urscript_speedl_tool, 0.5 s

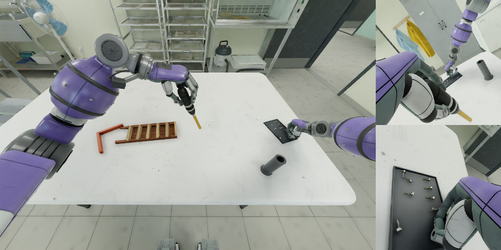R 540 549 396, 1 100 4, 26 -4 97, 0, tips 17 39 106, 19 53 108, 6 43 74, -10 40 66. L -2 258 324, 39 92 1, -91 39 -11, 22, tips 15 -25 124, 24 -62 125, 6 -61 126, -10 -43 56. Base. Head 0 50. Camera 1308, 0 77 64, 100 0 0

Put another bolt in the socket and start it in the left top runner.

speedl(in_tool([-0.002, 0.001, -0.030, 0.00, 0.00, 0.00]), a=5) # right
rq_move(255) # right
set_thumb([0.001, 0.008, -0.005]) # right
set_index([0.002, -0.005, -0.003]) # right
set_middle([0.000, 0.000, -0.012]) # right
set_ring([0.000, 0.000, -0.011]) # right
speedl(in_tool([0.000, 0.000, 0.000, 0.00, 0.00, 0.00]), a=5) # left
rq_move(235) # left
set_thumb([0.002, 0.000, 0.002]) # left
set_index([0.000, 0.000, 0.000]) # left
set_middle([0.000, 0.000, 0.000]) # left
set_ring([0.000, 0.000, 0.000]) # left
set_base([0.000, 0.000, 0.000])
set_head([0.00, 0.00])
